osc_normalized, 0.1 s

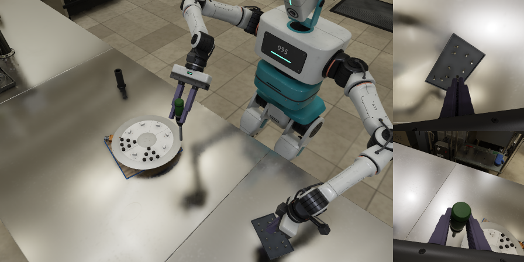R 648 -25 331, 65 28 -71, 39 -92 -1, 30. L 571 394 56, 13 -22 -97, 94 35 4, 2. Base. Camera 1029 515 1025, -43 -49 -76, -77 64 1

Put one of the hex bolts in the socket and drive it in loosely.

[0.000, 0.000, 0.000, 0.000, 0.000, 0.000, 0.99, 0.012, -0.056, 0.011, -0.015, -0.039, -0.103, 1.00, 0.000, 0.000, 0.000]
